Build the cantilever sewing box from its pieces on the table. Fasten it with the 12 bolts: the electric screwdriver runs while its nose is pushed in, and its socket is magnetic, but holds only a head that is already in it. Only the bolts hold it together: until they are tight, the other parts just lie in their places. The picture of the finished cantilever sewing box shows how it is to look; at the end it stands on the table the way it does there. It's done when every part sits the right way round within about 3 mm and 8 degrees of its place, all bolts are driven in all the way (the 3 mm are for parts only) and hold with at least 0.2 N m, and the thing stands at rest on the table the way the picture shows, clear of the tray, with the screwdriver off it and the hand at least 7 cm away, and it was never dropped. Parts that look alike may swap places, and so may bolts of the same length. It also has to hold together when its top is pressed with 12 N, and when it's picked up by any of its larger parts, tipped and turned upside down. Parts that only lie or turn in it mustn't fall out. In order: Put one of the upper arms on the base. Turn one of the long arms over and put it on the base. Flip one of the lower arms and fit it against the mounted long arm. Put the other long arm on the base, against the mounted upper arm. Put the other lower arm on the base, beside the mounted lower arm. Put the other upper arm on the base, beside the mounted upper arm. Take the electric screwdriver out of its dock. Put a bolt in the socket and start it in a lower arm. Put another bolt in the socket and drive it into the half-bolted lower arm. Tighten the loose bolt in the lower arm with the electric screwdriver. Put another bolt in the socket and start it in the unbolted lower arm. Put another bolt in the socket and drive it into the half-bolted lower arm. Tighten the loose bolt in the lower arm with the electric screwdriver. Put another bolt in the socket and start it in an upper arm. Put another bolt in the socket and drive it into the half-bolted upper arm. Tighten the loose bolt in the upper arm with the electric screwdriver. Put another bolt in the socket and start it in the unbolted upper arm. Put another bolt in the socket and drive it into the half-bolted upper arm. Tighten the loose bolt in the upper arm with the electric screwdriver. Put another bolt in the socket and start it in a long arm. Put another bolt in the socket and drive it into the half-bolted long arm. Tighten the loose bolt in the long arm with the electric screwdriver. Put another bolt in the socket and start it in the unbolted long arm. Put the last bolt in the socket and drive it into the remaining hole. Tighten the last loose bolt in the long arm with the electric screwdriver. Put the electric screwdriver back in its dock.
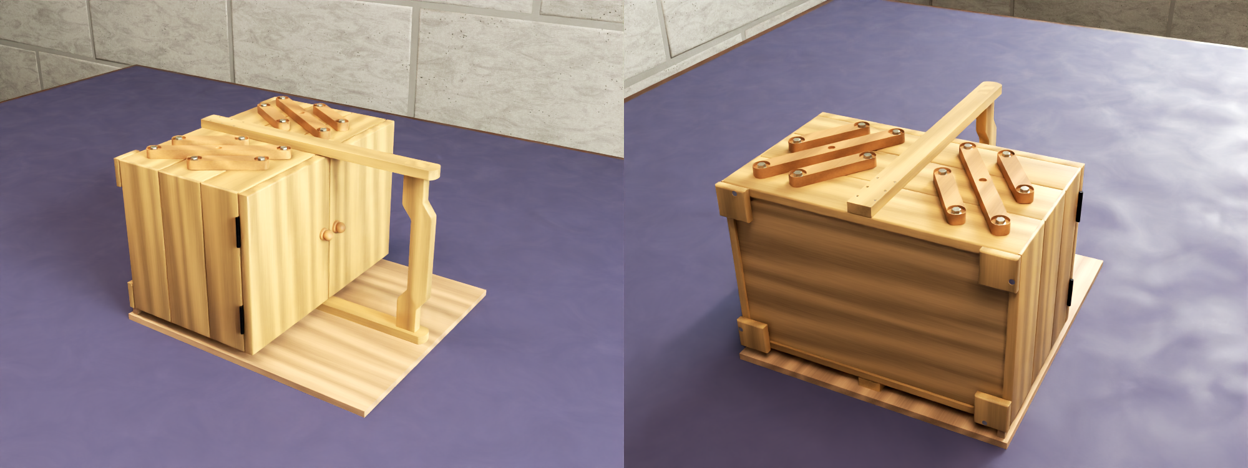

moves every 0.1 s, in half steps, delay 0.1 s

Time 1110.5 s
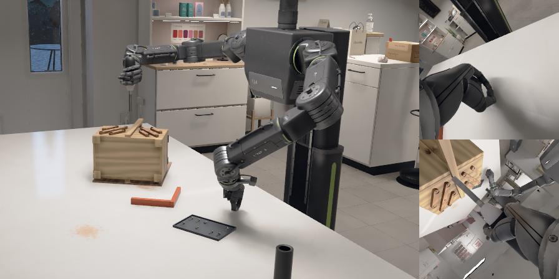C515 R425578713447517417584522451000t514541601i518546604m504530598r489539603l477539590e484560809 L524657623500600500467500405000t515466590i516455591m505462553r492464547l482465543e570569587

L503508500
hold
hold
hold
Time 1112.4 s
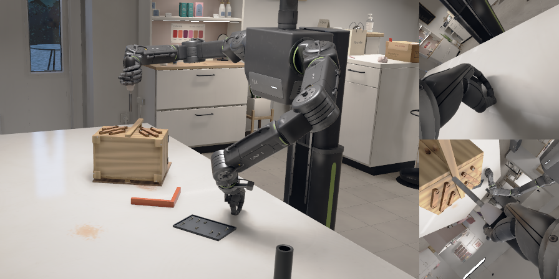C515 R425578713447517417584522451000t514541601i518546604m504530599r489539603l477539591e484560809 L525660622500600500463500407000t515468591i516454591m505462553r492464547l482465543e569570588

Lt500504500i500496500m500501504r500501504l500500501
Li499497500m500502506r500501503l500502504
Lt499502500m500501506r500503504l500501503
L501498501m500500505r500502503l501501505
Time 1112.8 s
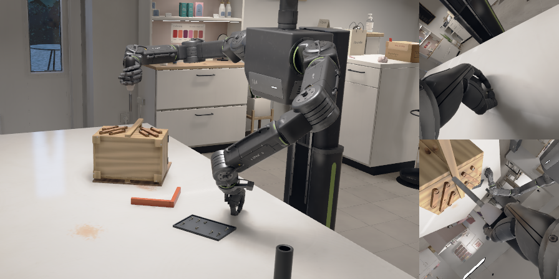C515 R425578713447517417584522451000t514541601i518546604m504530599r489539603l477539591e484560809 L525660623500600500463500407002t515471590i515450591m505464558r492466551l481467546e569570588

L501496501m500500502r500501503
L503492500m500500502l501501503
L503486500m500500502r500500502l500500501
L503480500l500500501
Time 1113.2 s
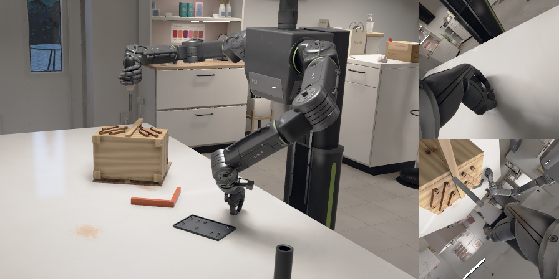C515 R425578713447517417584522451000t514541601i518546604m504530599r489539603l477539591e484560809 L525659623500600500463500407003t514472591i515449591m506464562r492467554l482467549e569570587

L503482500
Lr500499501
Rm500498499
hold
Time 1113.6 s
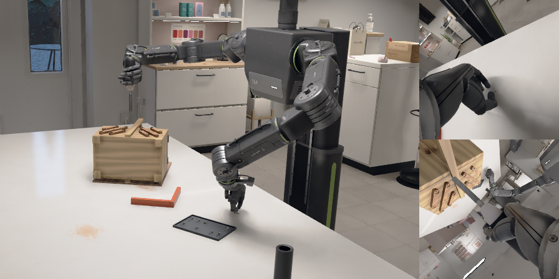C515 R425578713447517417584522451000t514541601i518546604m504530599r489539603l478539590e484560809 L525657623500600500463500407003t514472591i515449591m506464562r492466556l482467550e570569587

hold
hold
hold
hold
Rl501498499
hold
hold
Rl500499500
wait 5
Rm501498498
hold
hold
Rm500497498
hold
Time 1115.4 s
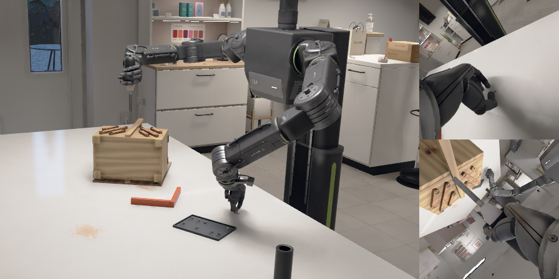C515 R425578713447517417584522451000t514541601i518546604m505529598r489539603l477539591e484560809 L525657623500600500463500407003t514472591i515449591m506464562r492466556l482467550e570569587

hold
Rm500498499
Rm500499499
hold
L503496503500498500500
L503492506499496499500
Rm500499500 L505488511496492496500
L508486520492486494500
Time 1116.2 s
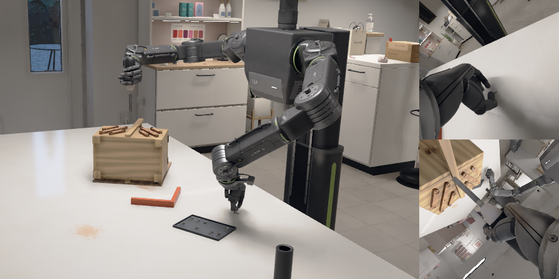C515 R425578713447517417584522451000t514541601i518546604m504529598r489539603l477539591e484560809 L525656623501600499465500406003t514472591i515449591m506464562r492466556l482467550e570568587

L513488531488476490500
L514492541483470485500
Rl500499500 L514494547482464484500
L516496549482460484500
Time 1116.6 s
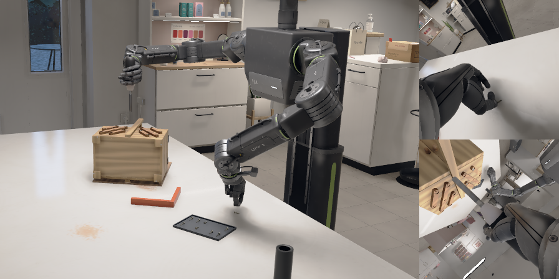C515 R425578713447517417584522451000t514541601i518546604m504530599r489539603l477539591e484560809 L527655629509599492479493402003t514472591i515449591m506464562r492466556l482467550e570567586

L513498546483458488500
L510498543483456491500e490492501
L505498540485456493500
L503498538486456494500
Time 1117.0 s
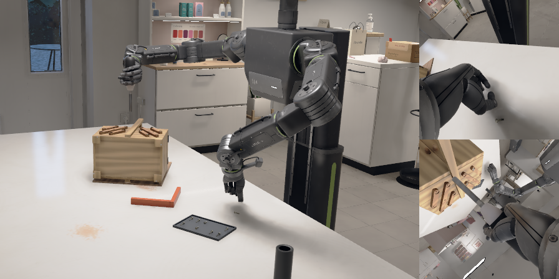C515 R425578713447517417584522451000t514541601i518546604m504529599r489539603l477539591e484560809 L529654636518597485503484401003t514472591i515449591m506464562r492466556l482467550e569566586

L502500534487454495500
L502498528487454495500
L501498524490452495500
L499498520492452497500
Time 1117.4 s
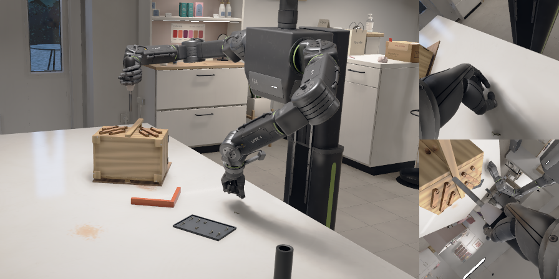C515 R425578713447517417584522451000t514541601i518546604m504529599r489539603l477539591e484560809 L529654641525595483527476407003t514472591i515449591m506464562r492466556l482467550e569566586

Rl501498499 L498498518492452500500
L497500514493452501500e506502497
L497500514493454501500
L497500511493452501500
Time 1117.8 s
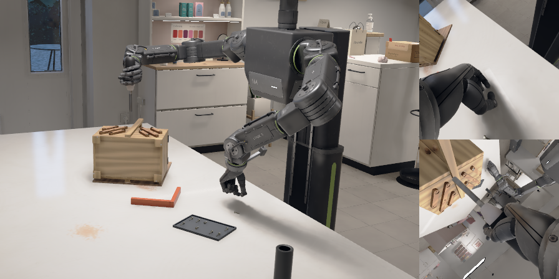C515 R425578713447518417584522451000t514541601i518546604m504529599r489539603l477539591e484561809 L528654644530594486551472418003t514472591i515449591m506464562r492466556l482467550e570566586

L497498508493452501500
L497498506496452501500
L496498501497452503500
Rl500499500 L496498498498452504500
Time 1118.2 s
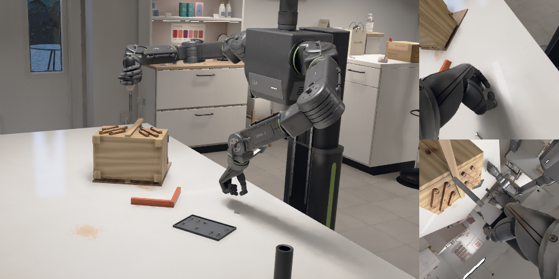C515 R425578713447517417584522451000t514541601i518546604m504529599r489539603l477539590e484561809 L527654645532594492571470436003t514472591i515449591m506464562r492466556l482467550e573568586

L497500494497452506500
L499500493497452506500
L496500493497452506500
L497500491497452506500
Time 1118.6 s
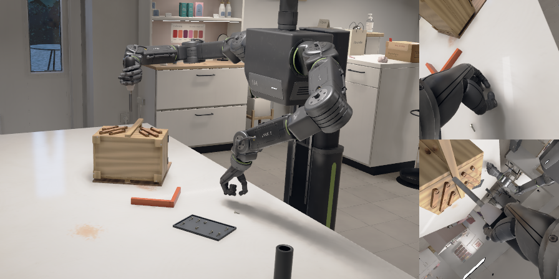C515 R425578713447517417584522451000t514541601i518546604m504529599r489539603l477539591e484561809 L526654644531595499586471458003t514472591i515449591m506464562r492466556l482467550e578571586

L497500489497452506500
L499498484498452507500
L501498480500452508500
L502498479500454508500
